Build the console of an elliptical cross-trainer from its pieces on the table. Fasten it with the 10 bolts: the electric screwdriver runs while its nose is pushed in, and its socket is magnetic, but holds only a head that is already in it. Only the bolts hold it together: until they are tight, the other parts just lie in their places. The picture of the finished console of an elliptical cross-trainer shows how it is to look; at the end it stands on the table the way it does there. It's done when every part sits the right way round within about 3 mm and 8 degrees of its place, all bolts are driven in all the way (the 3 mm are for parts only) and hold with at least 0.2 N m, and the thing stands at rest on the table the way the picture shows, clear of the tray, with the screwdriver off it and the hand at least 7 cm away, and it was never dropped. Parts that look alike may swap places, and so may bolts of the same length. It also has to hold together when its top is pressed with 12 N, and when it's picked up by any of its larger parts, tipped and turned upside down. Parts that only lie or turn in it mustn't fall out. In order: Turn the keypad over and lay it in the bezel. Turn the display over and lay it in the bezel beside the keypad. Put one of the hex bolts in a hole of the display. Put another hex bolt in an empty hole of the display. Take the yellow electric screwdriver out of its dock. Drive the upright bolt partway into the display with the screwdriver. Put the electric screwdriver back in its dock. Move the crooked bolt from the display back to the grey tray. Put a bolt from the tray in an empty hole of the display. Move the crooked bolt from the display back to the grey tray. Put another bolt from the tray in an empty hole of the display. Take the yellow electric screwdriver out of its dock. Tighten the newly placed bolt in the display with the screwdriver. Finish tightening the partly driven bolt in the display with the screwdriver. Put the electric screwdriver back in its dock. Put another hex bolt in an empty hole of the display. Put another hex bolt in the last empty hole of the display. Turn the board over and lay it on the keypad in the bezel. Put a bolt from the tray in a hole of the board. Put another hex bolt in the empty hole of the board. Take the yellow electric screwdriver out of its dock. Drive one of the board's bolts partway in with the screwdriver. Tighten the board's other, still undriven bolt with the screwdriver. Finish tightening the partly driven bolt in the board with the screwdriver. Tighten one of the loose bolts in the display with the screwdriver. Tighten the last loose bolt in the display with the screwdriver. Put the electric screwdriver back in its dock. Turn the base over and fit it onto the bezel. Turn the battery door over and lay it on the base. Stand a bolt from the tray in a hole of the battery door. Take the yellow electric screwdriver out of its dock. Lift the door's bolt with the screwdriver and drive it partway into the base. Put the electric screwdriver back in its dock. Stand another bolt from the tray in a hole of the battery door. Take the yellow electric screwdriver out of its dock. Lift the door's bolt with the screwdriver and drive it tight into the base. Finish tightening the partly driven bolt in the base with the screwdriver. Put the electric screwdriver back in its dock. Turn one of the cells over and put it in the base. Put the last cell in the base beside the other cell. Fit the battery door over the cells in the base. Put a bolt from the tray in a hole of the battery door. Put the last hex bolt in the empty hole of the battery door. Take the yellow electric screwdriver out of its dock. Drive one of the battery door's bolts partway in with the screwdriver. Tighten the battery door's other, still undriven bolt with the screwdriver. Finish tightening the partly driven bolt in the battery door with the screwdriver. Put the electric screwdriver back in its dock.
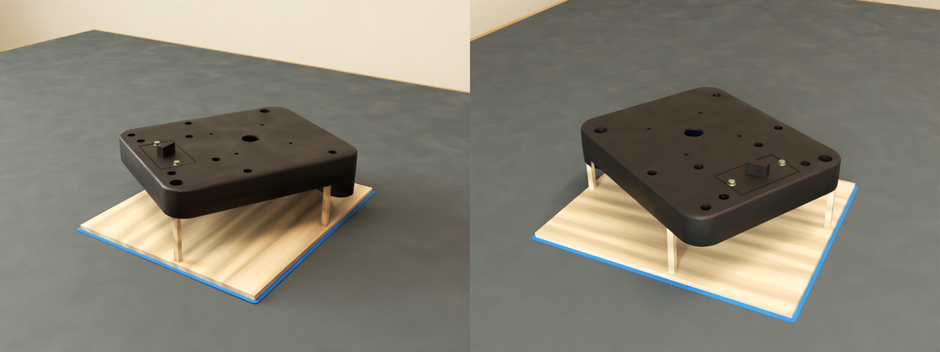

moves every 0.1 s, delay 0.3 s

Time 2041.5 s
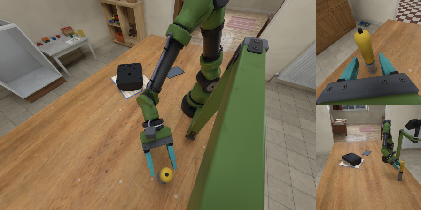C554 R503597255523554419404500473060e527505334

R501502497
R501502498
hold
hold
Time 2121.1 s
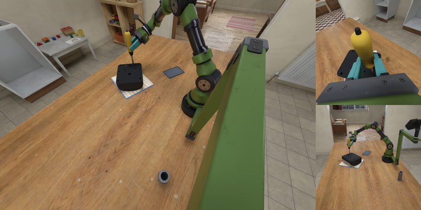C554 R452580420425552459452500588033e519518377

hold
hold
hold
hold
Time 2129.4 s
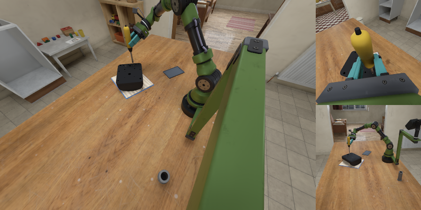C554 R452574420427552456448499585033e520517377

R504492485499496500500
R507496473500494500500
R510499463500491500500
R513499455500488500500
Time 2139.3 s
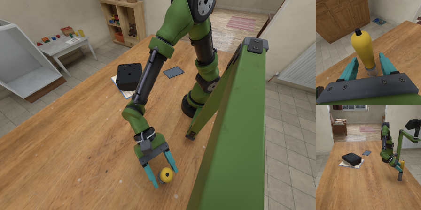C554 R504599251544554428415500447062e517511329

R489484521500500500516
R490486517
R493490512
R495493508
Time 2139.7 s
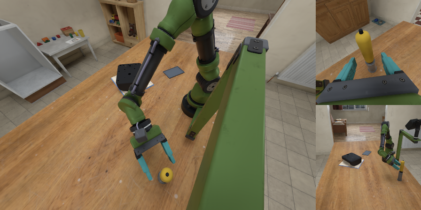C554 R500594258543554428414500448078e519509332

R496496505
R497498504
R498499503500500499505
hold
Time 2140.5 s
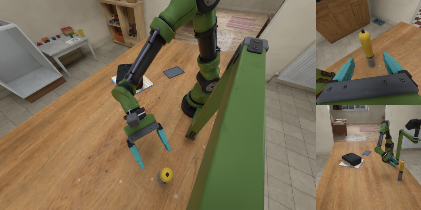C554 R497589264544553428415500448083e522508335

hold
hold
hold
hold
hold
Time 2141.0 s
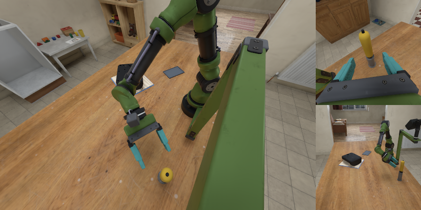C554 R497589264544553428415500448080e522508335

hold
hold
hold
hold
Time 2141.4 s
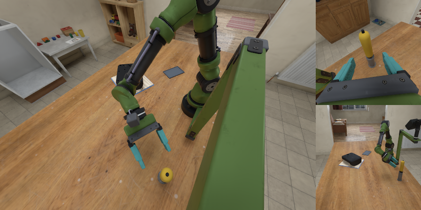C554 R497589264544553428415500448080e522508335

hold
hold
hold
hold
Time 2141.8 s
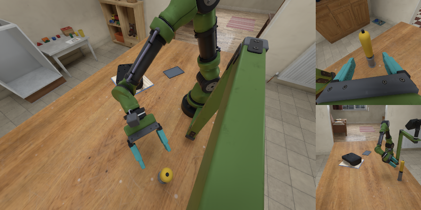C554 R497589264544553428415500448080e522508335

done
